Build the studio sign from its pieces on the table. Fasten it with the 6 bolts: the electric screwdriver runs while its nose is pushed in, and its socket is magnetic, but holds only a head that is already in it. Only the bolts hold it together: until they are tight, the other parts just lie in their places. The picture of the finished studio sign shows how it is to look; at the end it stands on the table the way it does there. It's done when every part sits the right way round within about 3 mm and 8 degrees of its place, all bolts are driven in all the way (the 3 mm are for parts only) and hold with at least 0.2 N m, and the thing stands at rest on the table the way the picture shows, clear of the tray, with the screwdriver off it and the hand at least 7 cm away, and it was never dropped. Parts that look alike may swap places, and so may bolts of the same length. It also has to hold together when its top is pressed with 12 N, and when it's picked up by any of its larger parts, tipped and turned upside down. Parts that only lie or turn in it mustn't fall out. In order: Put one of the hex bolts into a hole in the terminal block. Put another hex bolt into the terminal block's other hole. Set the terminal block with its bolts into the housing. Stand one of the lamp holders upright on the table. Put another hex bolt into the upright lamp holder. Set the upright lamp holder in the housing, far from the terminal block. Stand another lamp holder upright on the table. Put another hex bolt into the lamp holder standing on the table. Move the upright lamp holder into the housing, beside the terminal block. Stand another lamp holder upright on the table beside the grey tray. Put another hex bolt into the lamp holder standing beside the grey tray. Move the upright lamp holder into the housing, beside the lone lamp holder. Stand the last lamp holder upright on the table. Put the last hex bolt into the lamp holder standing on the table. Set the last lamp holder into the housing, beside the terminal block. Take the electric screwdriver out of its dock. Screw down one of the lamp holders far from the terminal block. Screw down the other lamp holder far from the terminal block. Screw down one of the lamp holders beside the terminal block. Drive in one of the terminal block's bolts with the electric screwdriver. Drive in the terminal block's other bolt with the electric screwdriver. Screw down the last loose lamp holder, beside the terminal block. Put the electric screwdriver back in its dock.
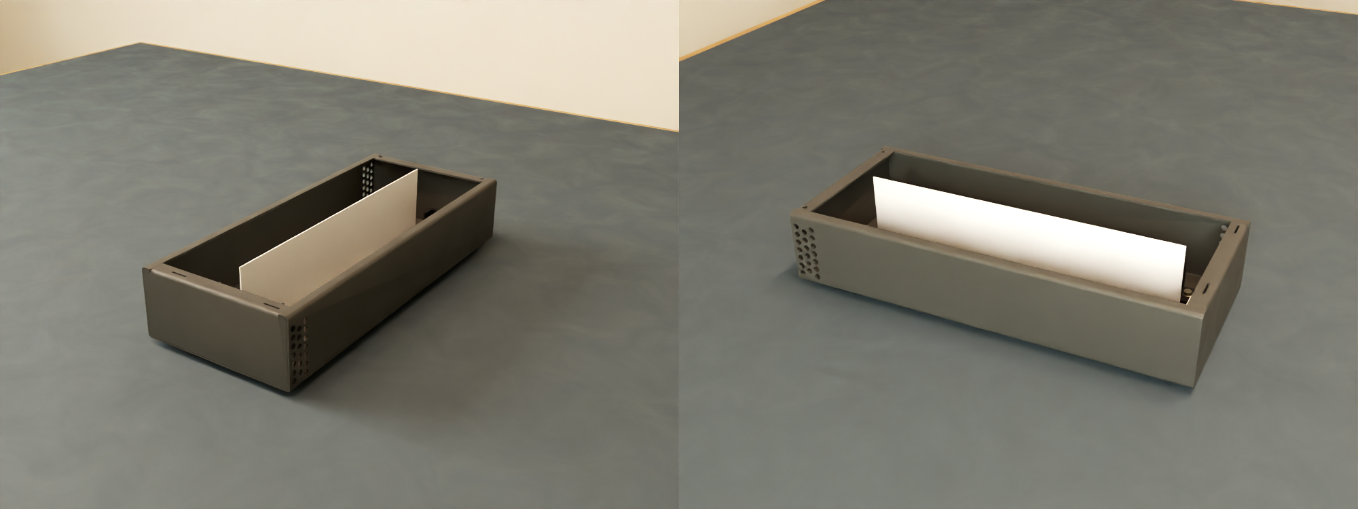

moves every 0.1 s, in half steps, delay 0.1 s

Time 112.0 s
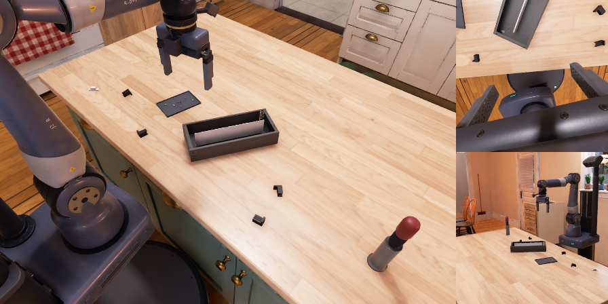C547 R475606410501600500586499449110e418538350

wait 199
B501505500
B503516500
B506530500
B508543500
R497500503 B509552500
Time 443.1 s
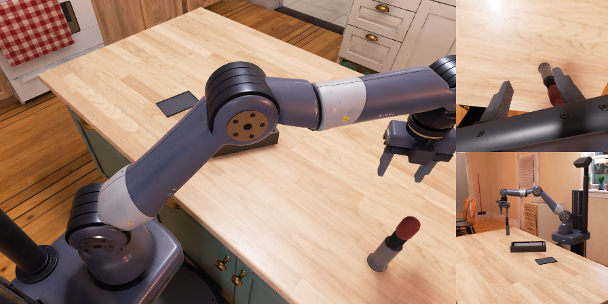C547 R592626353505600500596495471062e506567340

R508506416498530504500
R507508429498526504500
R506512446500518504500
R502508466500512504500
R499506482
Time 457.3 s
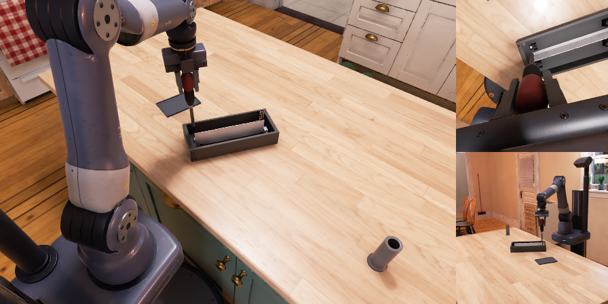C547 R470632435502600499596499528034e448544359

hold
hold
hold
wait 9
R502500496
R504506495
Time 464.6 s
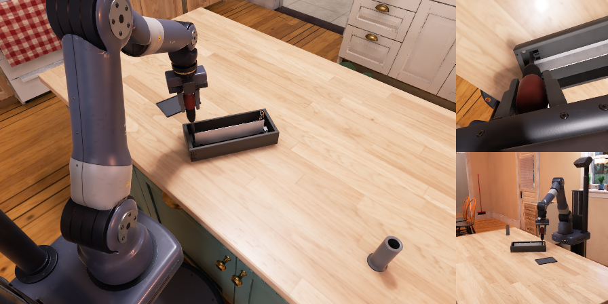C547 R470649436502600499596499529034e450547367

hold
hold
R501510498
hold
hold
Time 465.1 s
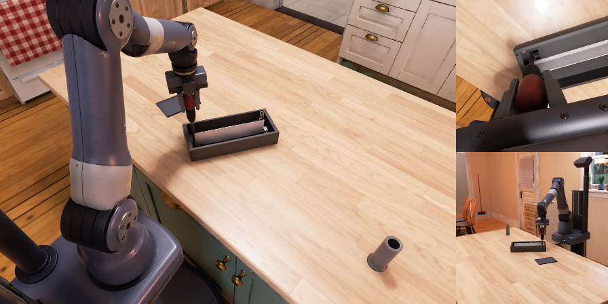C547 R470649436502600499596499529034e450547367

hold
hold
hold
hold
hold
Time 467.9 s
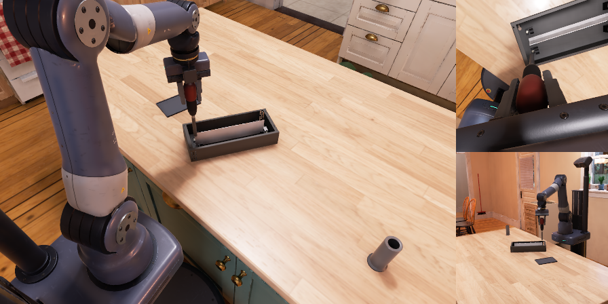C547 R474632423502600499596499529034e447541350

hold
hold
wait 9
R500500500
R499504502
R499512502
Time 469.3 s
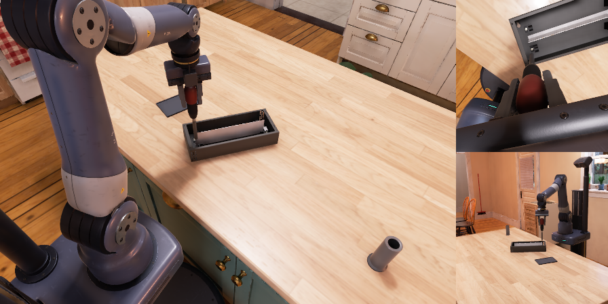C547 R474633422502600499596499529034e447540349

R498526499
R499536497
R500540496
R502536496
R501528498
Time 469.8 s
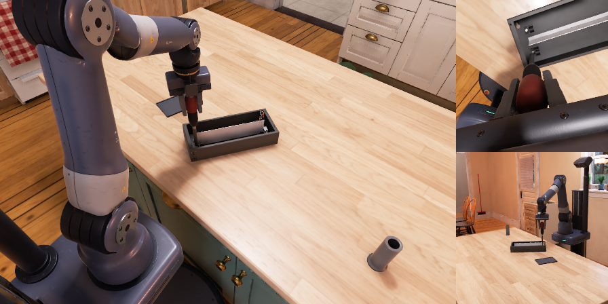C547 R474642422502600499596499529034e448541353

R501516498
hold
hold
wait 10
R503500499
R502502501
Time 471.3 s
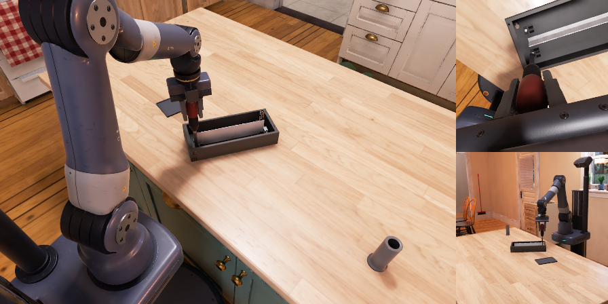C547 R474645422502600499596499529034e449542355

R502504501
R500504500
R501504498
R499502497
R501498498
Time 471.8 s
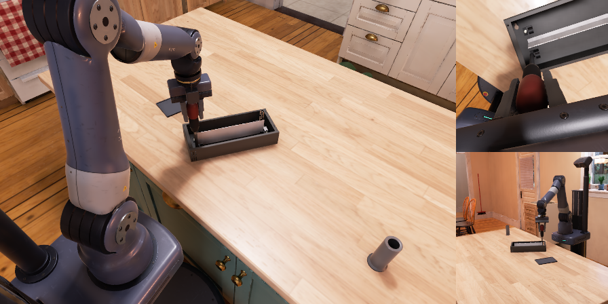C547 R474647422502600499596499529034e449542356

hold
hold
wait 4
R499500497
R499504497
R499508497
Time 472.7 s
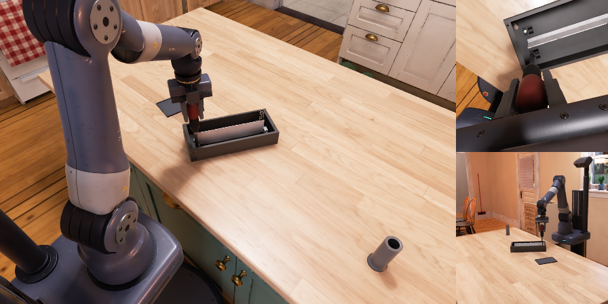C547 R474647422502600499596499529034e449542356

R501508498
R500508500
hold
R499508497
hold
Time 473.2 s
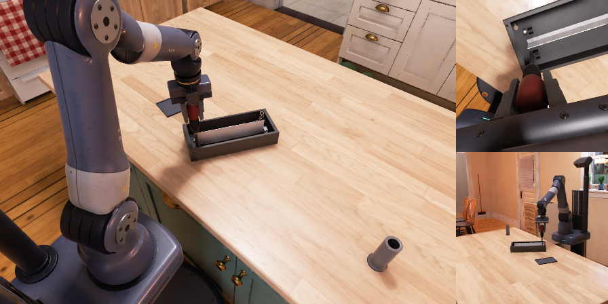C547 R474648422502600499596498529034e449543356

hold
hold
hold
hold
hold
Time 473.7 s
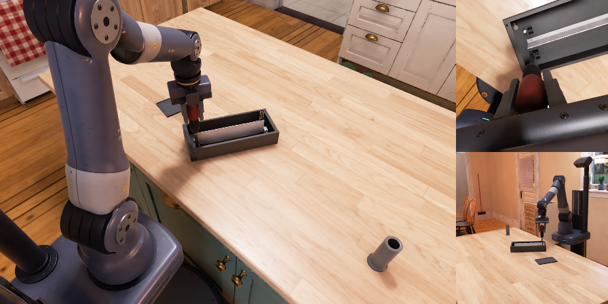C547 R474648422502600499596498529034e449543356

hold
R501506498
R501508498
R498508499
R498508499
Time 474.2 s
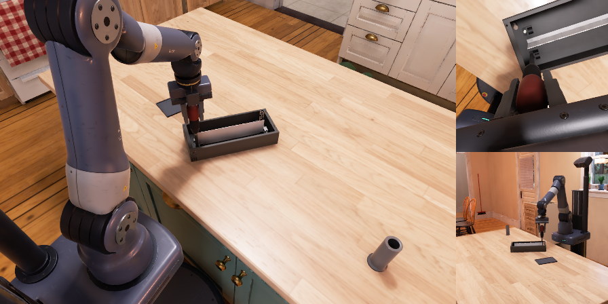C547 R474648422502600499596498529034e450543356

hold
R501508498
R499508497
R499510497
hold
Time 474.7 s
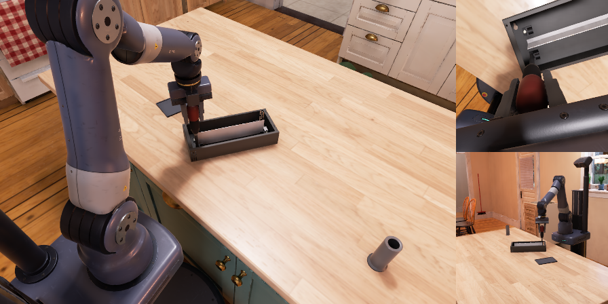C547 R474649422502600499596498529034e450543357

hold
hold
hold
R499510497
hold
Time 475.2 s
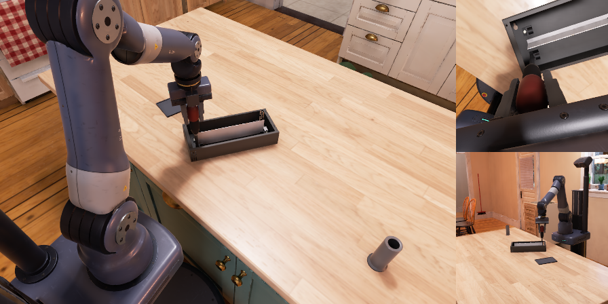C547 R474649422502600499596498529034e450543357

hold
hold
hold
R498510499
hold
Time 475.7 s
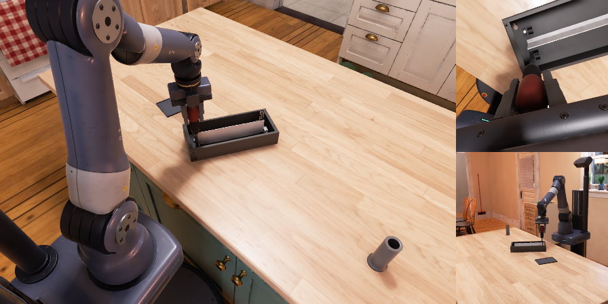C547 R474649422502600499596498529034e450543357

hold
hold
hold
hold
hold
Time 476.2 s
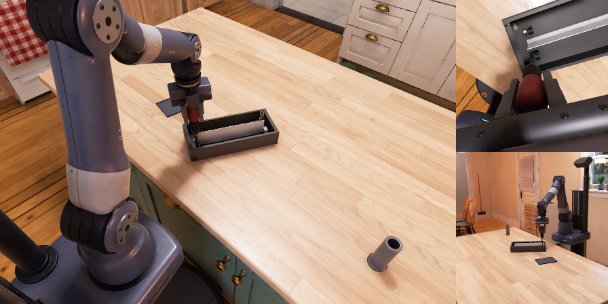C547 R474649422502600499596498529034e450543357

hold
R499508497
R499510497
hold
hold
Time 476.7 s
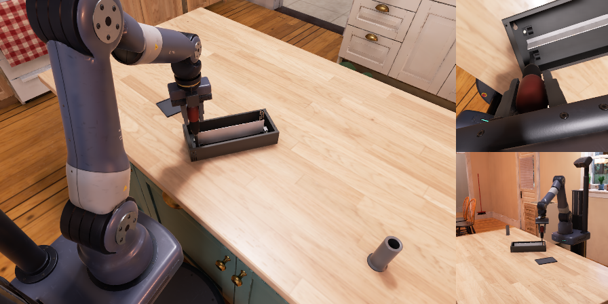C547 R474649422502600499596498529034e450543357

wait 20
R499506497
R499498497
R499486497
R501476498
R502460501
R503446503
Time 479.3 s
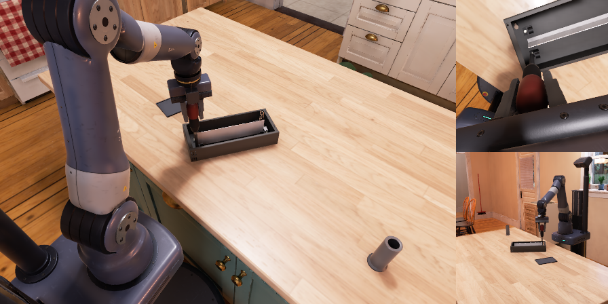C547 R474646422502600499596499529034e449542355

R512440507
R528440516
R547446527
R566462538
R577476544
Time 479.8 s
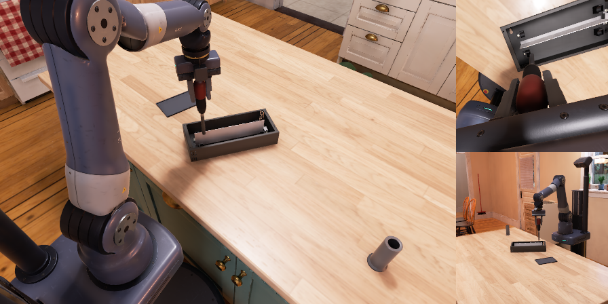C547 R482631427501600499596499529034e450542354

R584484547
R589488547
R589494547
R589500547
R590504548
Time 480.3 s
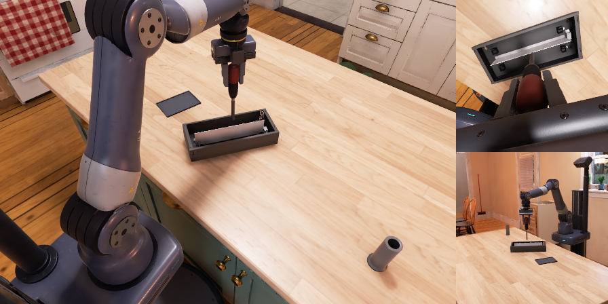C547 R505628441501600499596499529034e462550368

R585510546
R574516541
R556516531
R538512519
R524508510
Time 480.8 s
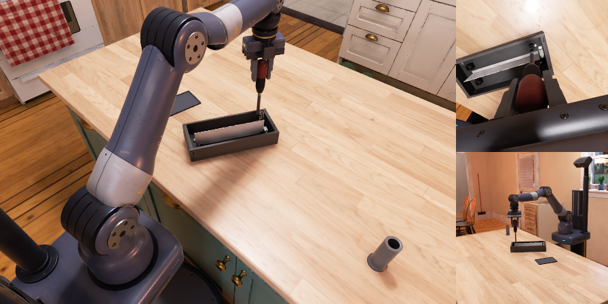C547 R525631452501600499596499529034e476565382

hold
hold
R499496497
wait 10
R500500500
R499506502
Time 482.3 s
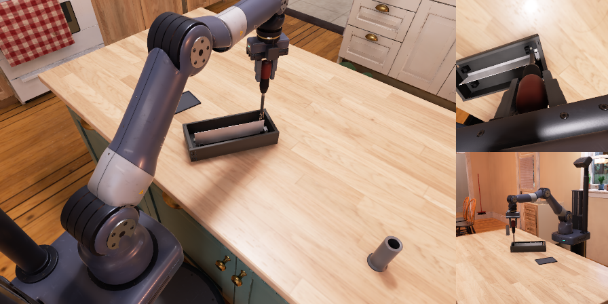C547 R527632453502600499596499529034e478568384

R500520504
R499530506
R498538504
R499540497
R500534496
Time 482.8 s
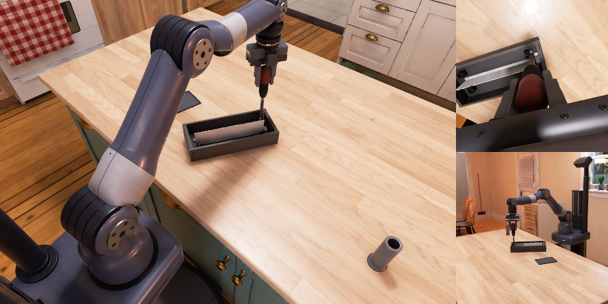C547 R527639454502600499596499529034e479570386

R501522498
R500510500
hold
hold
R499498497
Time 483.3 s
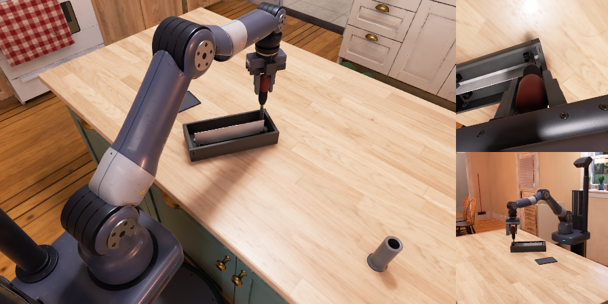C547 R527645454502600499596499529034e479571386

hold
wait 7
R499496497
R495498496
R495500496
R497504497
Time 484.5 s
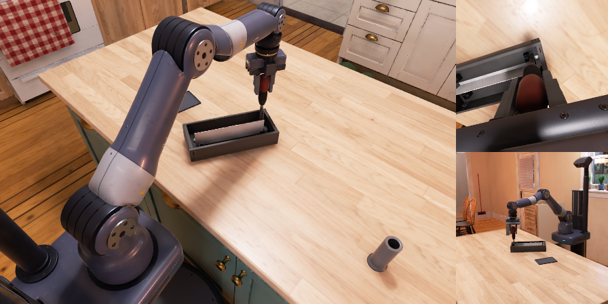C547 R527646454502600499596499529034e479570386

R499504497
R501504498
R501504498
R499496497
hold
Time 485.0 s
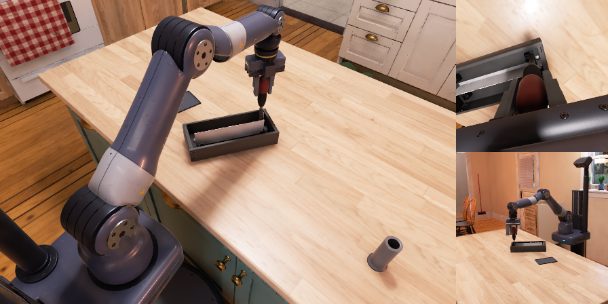C547 R527647454501600499596499529034e479571386

R501496498
hold
hold
hold
hold
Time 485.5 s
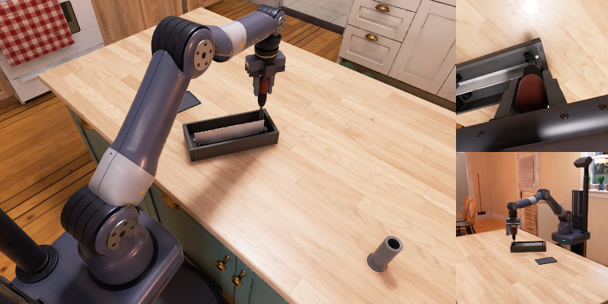C547 R527647454502600499596499529034e479570386

R499500497
R499506497
R499510497
R501512498
R501510498
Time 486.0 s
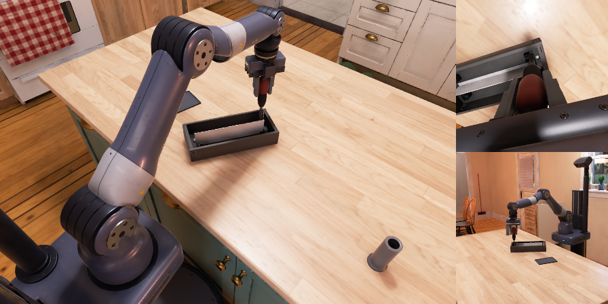C547 R527647454502600499596499529034e479570386

R501510498
hold
R499508497
hold
R501508498
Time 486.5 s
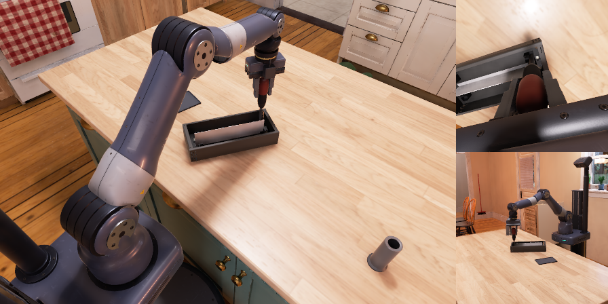C547 R527648454502600499596499529034e479571386

hold
hold
hold
hold
R499508497
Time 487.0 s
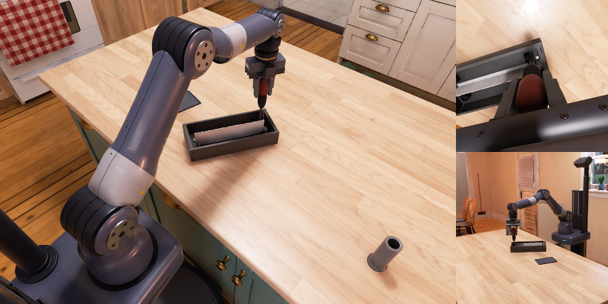C547 R527648454501600499596499529034e480571387

R499510497
R499510497
R501510498
R501510498
R501512498
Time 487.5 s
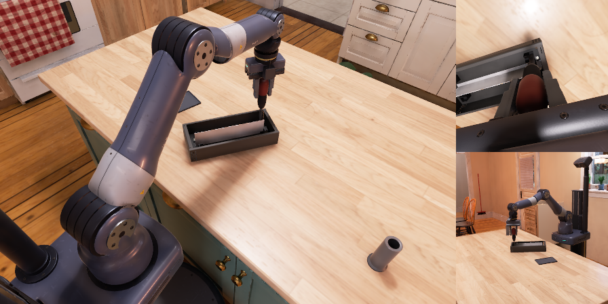C547 R527649454502600499596499529034e480571386

hold
hold
hold
R499512497
hold
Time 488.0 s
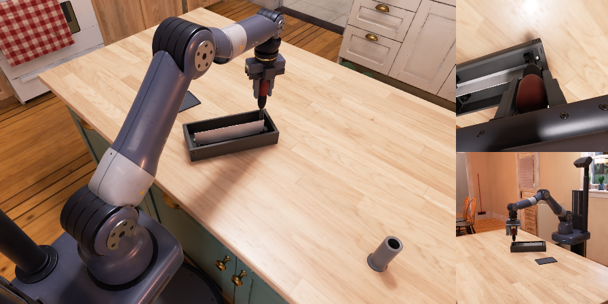C547 R527649454501600499596499529034e480571387

hold
hold
hold
R501512498
hold
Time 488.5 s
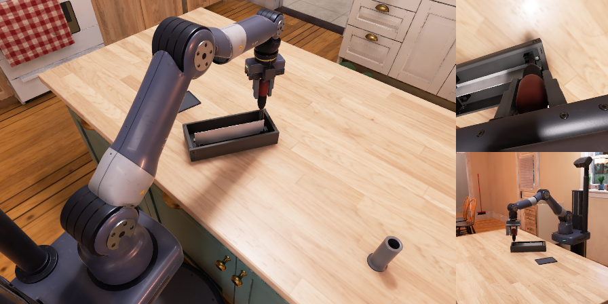C547 R527649454502600499596499529034e480571387

hold
R499512497
hold
hold
hold
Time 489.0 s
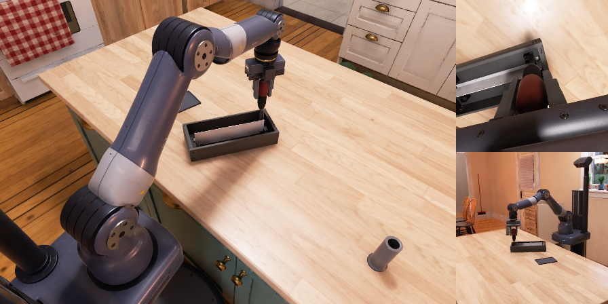C547 R527649454502600499596499529034e480571387

hold
hold
hold
hold
hold
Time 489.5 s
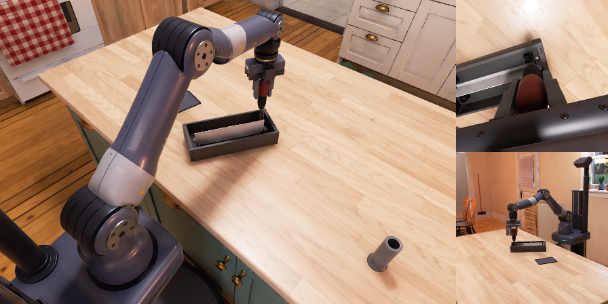C547 R527649454502600499596499529034e480571387

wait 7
R501508498
R501500498
R499488497
R500480496
R500476496
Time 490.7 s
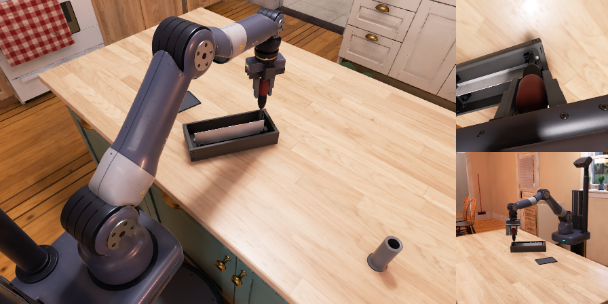C547 R527648454502600499596499529034e480571386

R504472495
R509480495
R514490493
R514498493
R509504493
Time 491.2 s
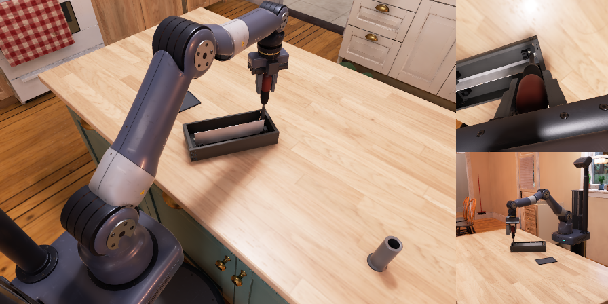C547 R529644453502600499596499529034e480570385

R502504494
hold
R501498498
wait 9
R499498497
R499500497
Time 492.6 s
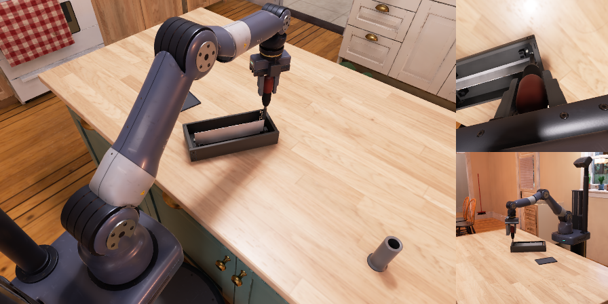C547 R530645452502600499596499529034e481571385

R502502496
R502504496
R502504496
R501502498
R501504498
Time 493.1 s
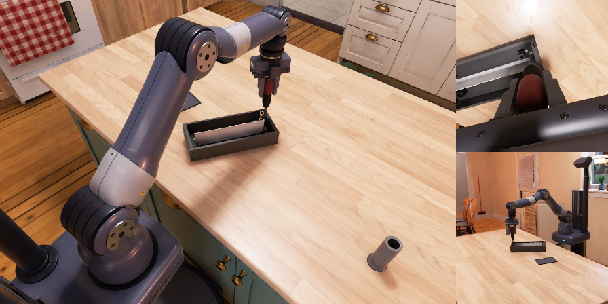C547 R530646452502600499596499529034e481571385

R499506497
R499496497
hold
hold
hold
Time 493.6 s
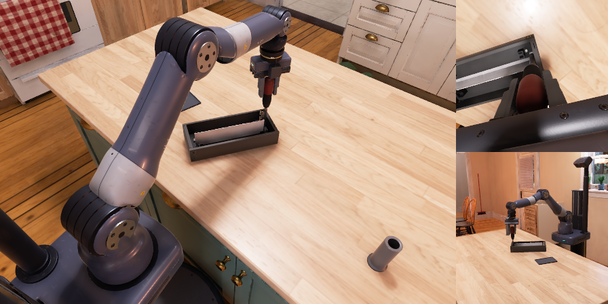C547 R531646452502600499596499529034e481571385

hold
hold
hold
R500496500
R499494502
R500496500
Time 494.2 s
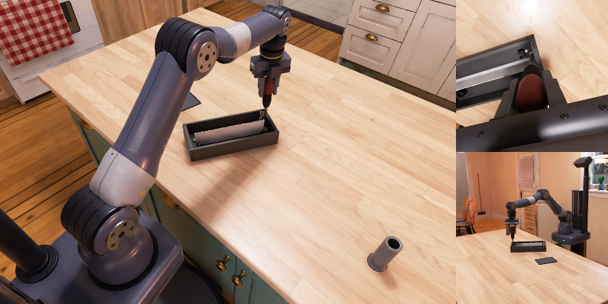C547 R531646452502600499596499529034e481571385

R499500497
R499502497
R499502497
R499502497
R499502497
